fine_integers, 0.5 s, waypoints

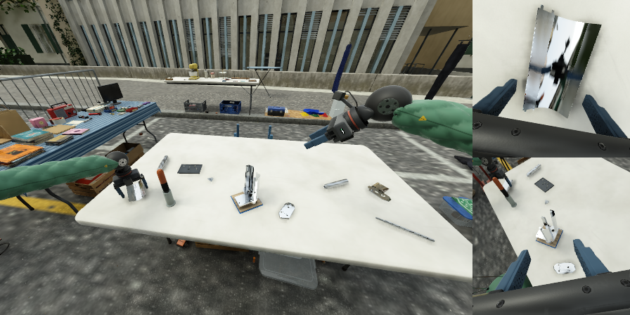R 673 -177 412, 30 64 -71, 91 -42 0, 69. L 680 654 34, 3 -3 -100, 68 -74 4, 106. Base. Camera 149 15 672, 82 12 -56, 14 -99 0
67319,-17739,41151,-21714,-13862,-8956,6947,68003,65376,3364,28940,11294,262,10609,0,0,0

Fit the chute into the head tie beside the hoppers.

67309,-17729,41054,-21701,-13848,-8960,6947,67942,65223,2027,28944,11297,278,10609,-4,2,-1
